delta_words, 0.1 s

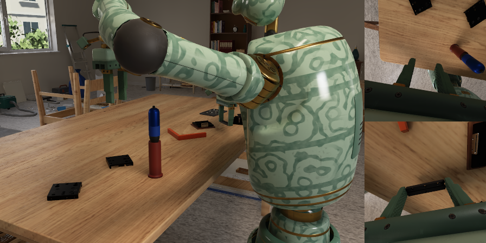R 194 370 1448, -1 100 -2, -36 2 93, 77. L -168 150 838, 0 100 0, 47 0 88, 40. Base. Camera 427, 0 25 97, 100 0 0

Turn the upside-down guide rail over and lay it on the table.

R right 3 down 23 away 3 tipaway 1 cw 1 tipright 1 close 10 L right 0 B500500500
